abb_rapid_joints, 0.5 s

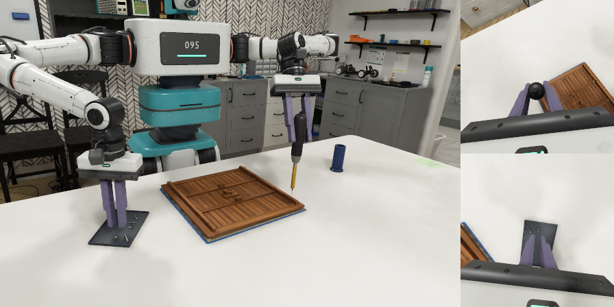R joints 85 62 -104 105 -97 73 79, 428 -322 40, 0 0 -100, -57 -82 0, 14. L joints 96 46 -91 114 -108 72 -128, 526 138 213, 46 -16 -87, -34 -94 0, 34. Torso joints 347. Base. Camera 1107 -431 457, -80 49 -35, 51 86 3
T_ROB_R: MoveAbsJ [84.9,62.5,-104.3,105.2,-97.4,72.6,78.7], vmax, fine, tool0;
T_ROB_R: g_MoveTo 14.0;
T_ROB_L: MoveAbsJ [95.6,46.2,-91.3,114.4,-108.0,72.0,-128.1], vmax, fine, tool0;
T_ROB_L: g_MoveTo 34.0;
Set_torso [346.8];
Set_base [0.0,0.0,0.0];

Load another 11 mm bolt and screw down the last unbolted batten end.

T_ROB_R: MoveAbsJ [83.9,61.9,-104.5,103.6,-97.7,71.5,76.5], vmax, fine, tool0;
T_ROB_R: g_MoveTo 9.0;
T_ROB_L: MoveAbsJ [94.9,46.3,-91.7,114.5,-108.9,71.4,-128.0], vmax, fine, tool0;
T_ROB_L: g_MoveTo 0.4;
